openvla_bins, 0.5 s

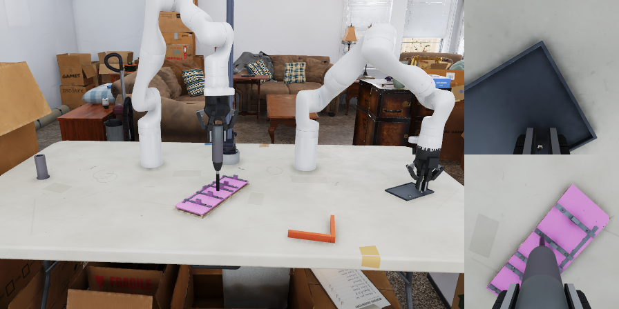R -48 -66 1225, 0 94 34, -99 5 -14, 38. L 688 107 1369, 0 94 33, 100 1 -3, 10. Camera 585, 0 -94 -33

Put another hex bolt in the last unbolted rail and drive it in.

128 128 128 128 128 128 85 128 132 130 128 128 128 31
